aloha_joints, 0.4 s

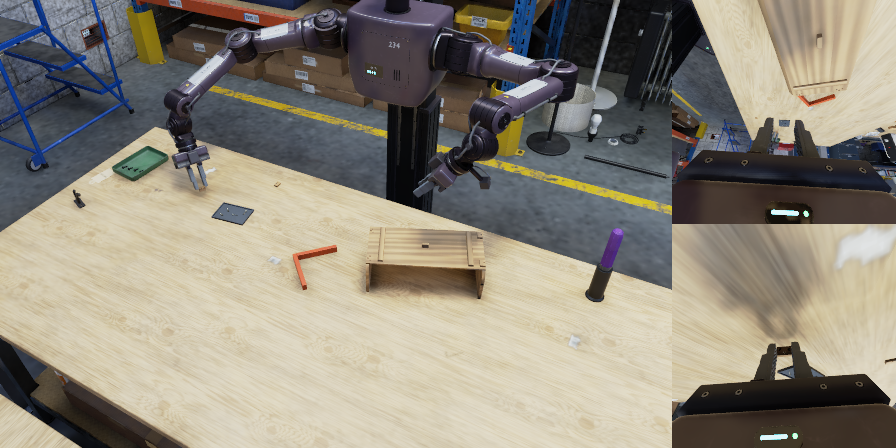R joints 67 66 -88 54 -58 31 19, 524 -489 34, 25 42 -87, -89 46 -3, 21. L joints 106 74 -101 96 -73 40 35, 487 284 264, 6 -64 -77, 100 8 1, 30. Torso joints 706. Base. Camera 1619 728 1189, -64 -40 -65, -50 86 -4
[1.852, 1.292, -1.756, 1.674, -1.272, 0.693, 0.606, 0.27, 1.170, 1.153, -1.544, 0.948, -1.005, 0.545, 0.335, 0.19, 0.706, 0.000, 0.000, 0.000]

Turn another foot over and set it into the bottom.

[1.852, 1.292, -1.756, 1.675, -1.273, 0.693, 0.605, 0.27, 1.154, 1.127, -1.541, 0.891, -1.006, 0.600, 0.341, 0.00, 0.706, 0.000, 0.000, 0.000]
